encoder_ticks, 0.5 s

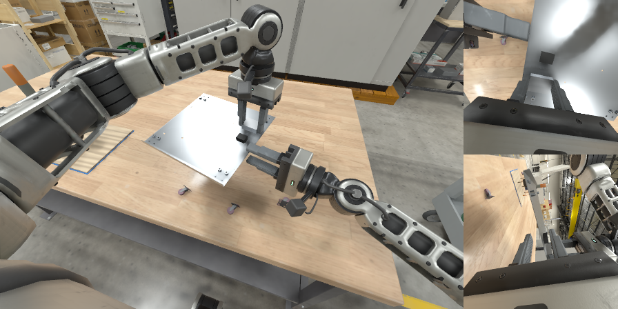R joints 36 34 -62 108 -69 15 -159, 421 70 179, 28 96 -2, -9 5 100, 34. L joints 83 22 -72 80 81 -104 41, 506 95 202, 0 0 -100, 26 96 0, 43. Torso joints 381. Base. Head 18 46. Camera 117 24 495, 66 21 -72, 30 -95 0
2454,2432,1346,3275,1259,2215,241,34,2993,2298,1225,2959,2966,869,2510,43,381,0,0,2048,2248,2572

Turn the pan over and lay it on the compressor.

2490,2375,1311,3229,1202,2194,296,34,2997,2294,1223,2955,2967,862,2511,33,381,0,0,2048,2249,2571
